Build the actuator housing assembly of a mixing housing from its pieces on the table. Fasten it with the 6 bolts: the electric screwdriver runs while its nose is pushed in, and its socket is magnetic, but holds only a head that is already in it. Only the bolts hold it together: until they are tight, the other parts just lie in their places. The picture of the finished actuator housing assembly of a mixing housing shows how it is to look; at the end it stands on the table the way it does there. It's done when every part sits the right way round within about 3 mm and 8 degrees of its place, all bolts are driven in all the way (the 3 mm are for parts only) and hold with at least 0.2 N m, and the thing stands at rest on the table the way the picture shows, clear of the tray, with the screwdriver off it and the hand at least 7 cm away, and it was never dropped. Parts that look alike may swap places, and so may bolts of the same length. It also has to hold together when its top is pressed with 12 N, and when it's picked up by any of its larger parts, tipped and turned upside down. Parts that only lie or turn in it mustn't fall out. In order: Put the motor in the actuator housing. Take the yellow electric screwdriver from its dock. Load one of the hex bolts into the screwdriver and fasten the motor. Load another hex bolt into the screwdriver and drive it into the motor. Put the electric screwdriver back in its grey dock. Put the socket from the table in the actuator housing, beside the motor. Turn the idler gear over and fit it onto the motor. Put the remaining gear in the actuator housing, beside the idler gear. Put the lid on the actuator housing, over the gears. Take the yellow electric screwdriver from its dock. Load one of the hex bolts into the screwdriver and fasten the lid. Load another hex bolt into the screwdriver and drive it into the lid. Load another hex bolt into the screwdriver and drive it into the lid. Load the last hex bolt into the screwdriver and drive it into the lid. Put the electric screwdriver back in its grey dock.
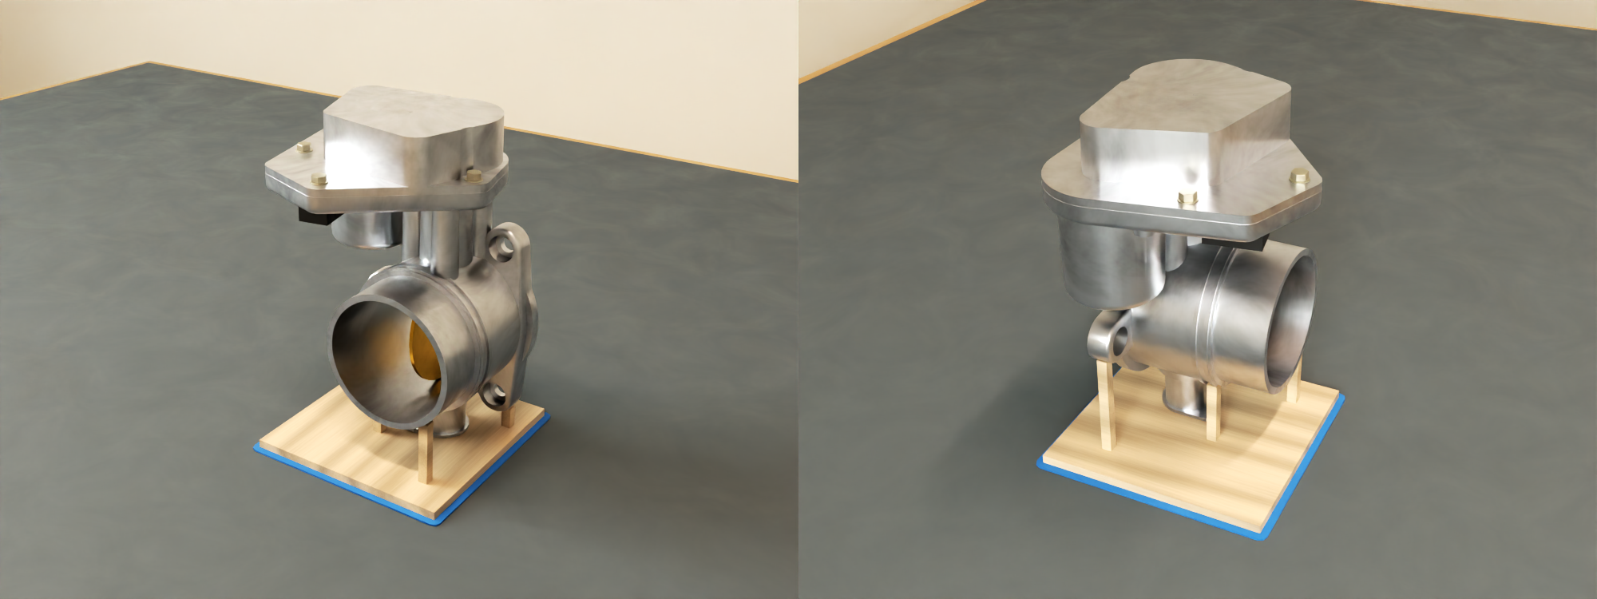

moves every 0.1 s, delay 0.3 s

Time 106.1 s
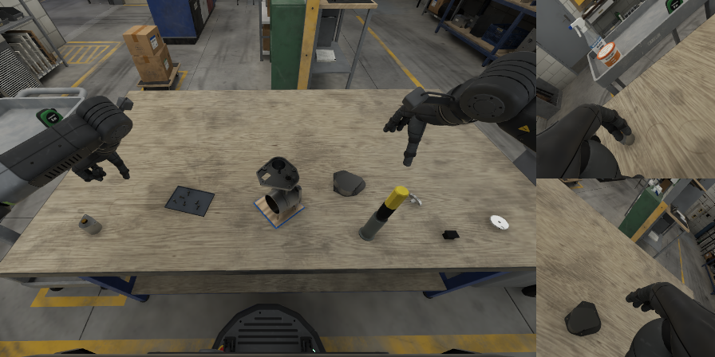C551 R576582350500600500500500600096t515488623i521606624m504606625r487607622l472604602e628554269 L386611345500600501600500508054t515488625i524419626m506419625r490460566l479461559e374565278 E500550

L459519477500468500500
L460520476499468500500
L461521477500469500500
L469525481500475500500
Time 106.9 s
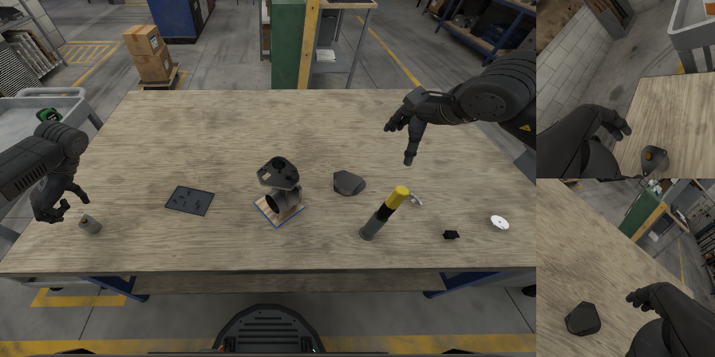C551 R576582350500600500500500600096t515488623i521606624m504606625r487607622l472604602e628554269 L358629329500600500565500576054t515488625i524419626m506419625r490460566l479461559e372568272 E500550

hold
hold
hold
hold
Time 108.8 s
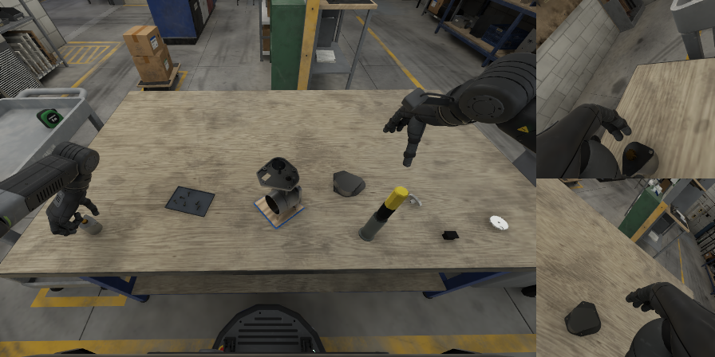C551 R576582350500600500500500600096t515488623i521606624m504606625r487607622l472604602e628554269 L357642330500600500563500578054t515488625i524419626m506419625r490460566l479461559e375573274 E500550

hold
Lt500498500i500501500m500501500
Lt500494500i500505500m500505500
hold
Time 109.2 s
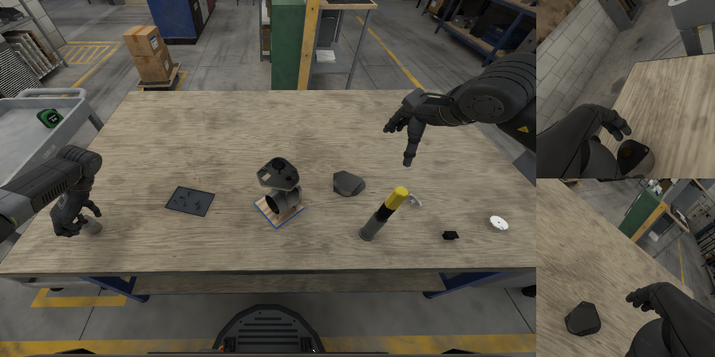C551 R576582350500600500500500600096t515488623i521606624m504606625r487607622l472604602e628554269 L357645330500600500563500578053t515488625i524419626m506419625r490460566l479461559e376574275 E500550

Lt500495500i500506500m500505500
Lt500496500i500506500m500505500
Lt499496500i500507500m500505500
Lt499496500i500507500m500505500
Lt500499500m500505500
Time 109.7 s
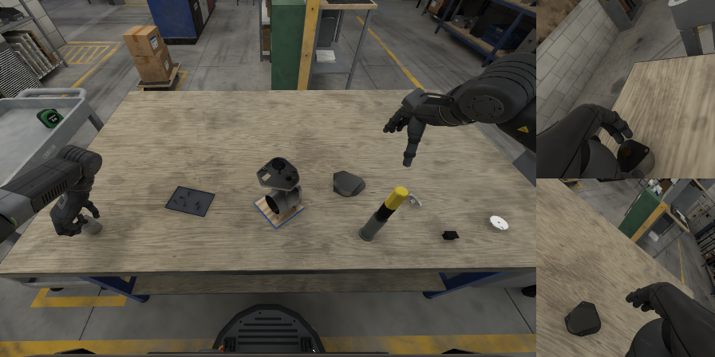C551 R576582350500600500500500600096t515488623i521606624m504606625r487607622l472604602e628554269 L357645330500600500563500578042t516482625i524425626m506425625r490460566l479461559e375574275 E500550

Lt500497499i500504499m500501500
L501499499t501484497i499509498m500505498r500499498l500500499
Lt502472492i498514496m500510496r500500497l500500497
Lt503467490i498517495m500514495l501500497
Lr500500497
Lt503468489i498518494m499515494r500500497l501499498
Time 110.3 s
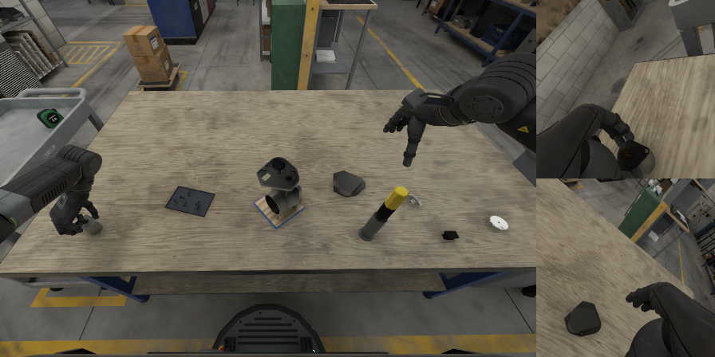C551 R576582350500600500500500600096t515488623i521606624m504606625r487607622l472604602e628554269 L357645330500600500563500578034t515479625i524431626m506430625r490460566l479461559e375574275 E500550

Lr500500497l500500498
Lr500500497l500500498
Lm500514495r500500497l500500498
Ll500499498
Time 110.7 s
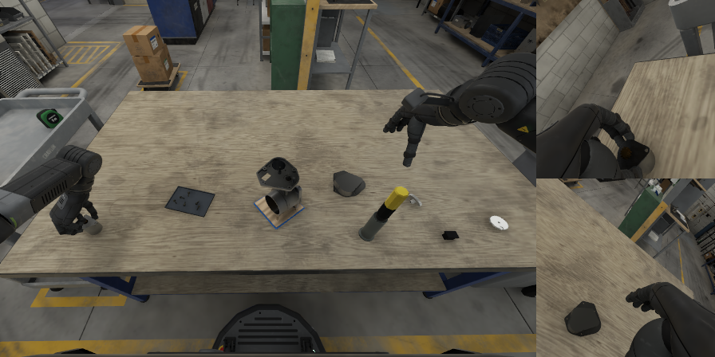C551 R576582350500600500500500600096t515488623i521606624m504606625r487607622l472604602e628554269 L357645330500600500563500578032t516478624i525432626m506430625r491460561l479460555e375574275 E500550

Lr499499498l500499498
hold
Ll500499499
Lr500499499
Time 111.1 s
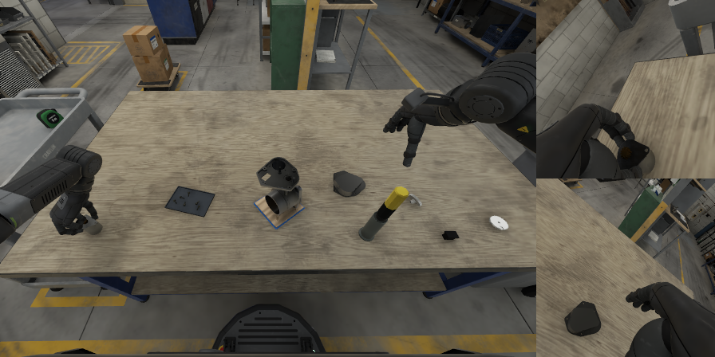C551 R576582350500600500500500600096t515488623i521606624m504606625r487607622l472604602e628554269 L357645330500600500563500578032t516478624i525432626m506430625r490459557l479459552e375574275 E500550

Ll500499499
Lr500498499
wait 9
Li496518494
hold
hold
hold
hold
hold
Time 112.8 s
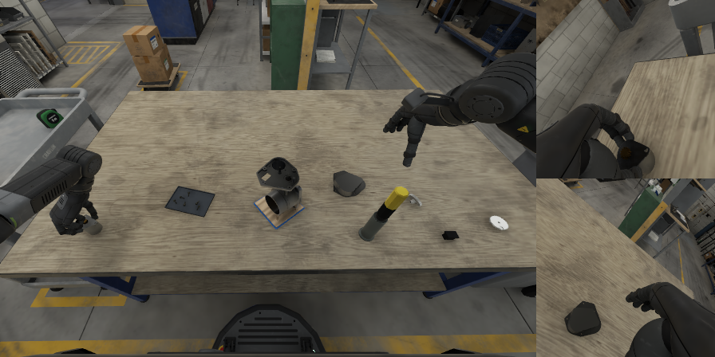C551 R576582350500600500500500600096t515488623i521606624m504606625r487607622l472604602e628554269 L357645330500600500563500578032t515478624i524431626m506430625r490457556l478458551e375574275 E500550

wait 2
L500496499
L500488500
L502478501
L508465505500504501500
L518462510500510501500
L531467518500519500500
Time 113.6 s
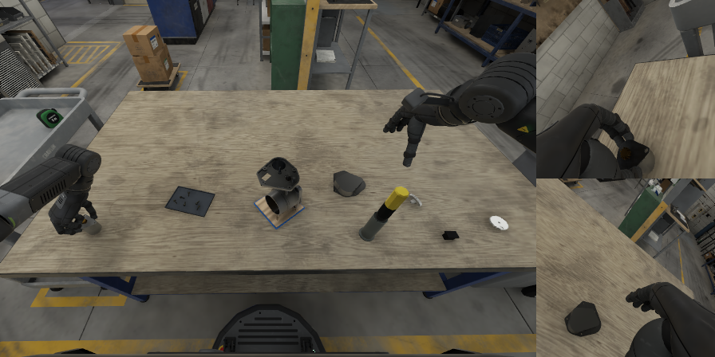C551 R576582350501600500500500600096t515488623i521606624m504606625r487607622l472604602e629554269 L357642330500600500563500578032t515478624i523431626m506430625r490457556l478458551e375573274 E500550

L542477524500525500500
L548482527500529500500e507497515
L549481527500529500500
L548481525500530500500
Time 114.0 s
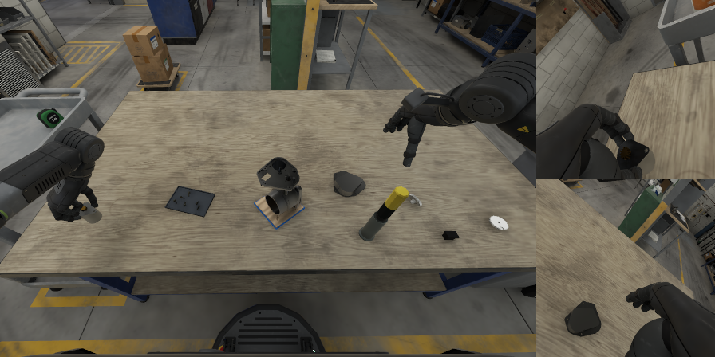C551 R576582350501600500500500600096t515488623i521606624m504606625r487607622l472604602e629554269 L367631336499600500578501563032t515478624i523431626m506430625r490457556l478458551e375570276 E500550

L547481524500529500500
L547482522500529499500
L548481522500529499500e511494517
L548481521500529500500
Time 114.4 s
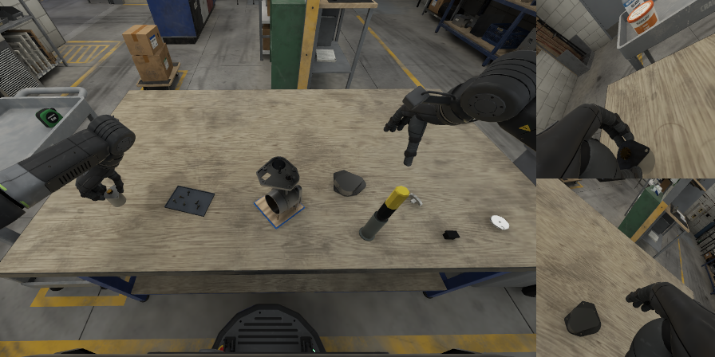C551 R576582350500600500500500600096t515488623i521606624m504606625r487607622l472604602e628554269 L386624346499600500596501528032t515478624i523431626m506430625r490457556l478458551e378569282 E500550

L551480521501530500500
L551480517501530500500
L552479514500530499500
L552479511500529500500e513492516
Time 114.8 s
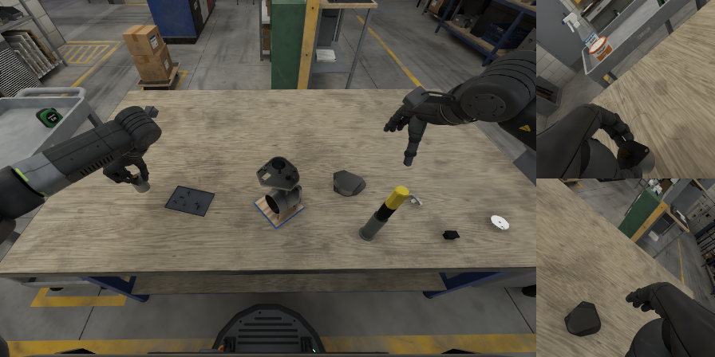C551 R576582349500600500500500600096t515488623i521606624m504606625r487607622l472604602e628554269 L402618354499600500600501494032t515478624i523431626m506430625r490457556l478458551e382567287 E500550

L553480511500529500500t502468490
L554480510500530500500
L553479511500529499500t502468489i498518495
L551479511500529499500e516490515
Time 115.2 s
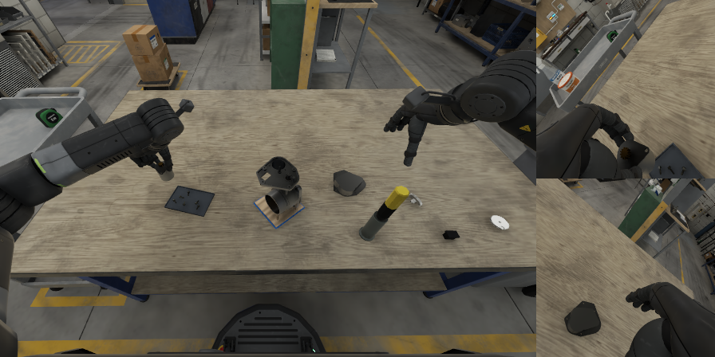C551 R576582349500600500500500600096t515488623i521606624m504606625r487607622l472604602e628554269 L422611359499600500589501455032t515478624i523431626m506430625r490457556l478458551e387566293 E500550

L551479512500529499500
L552479510501530499500
L554479508501530499500e519491515
L553479504501529500500t504468489
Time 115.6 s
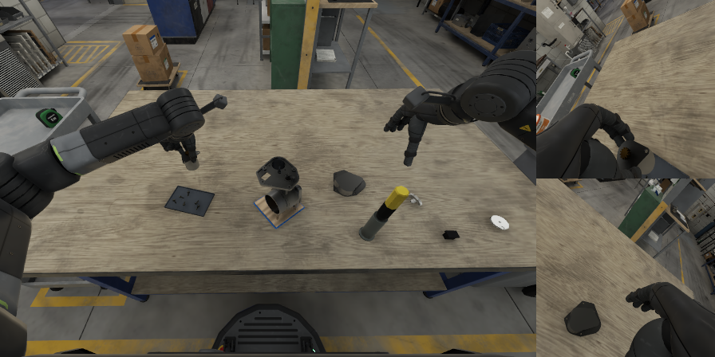C551 R576582349500600500500500600096t515488623i521606624m504606625r487607622l472604602e628554269 L442604364500600500565500424032t514478624i524431626m506430625r490457556l478458551e393563300 E500550

L554480501500529500500
L554480499500529499500e521491513
L555482497500530499500
L556485496501530499500
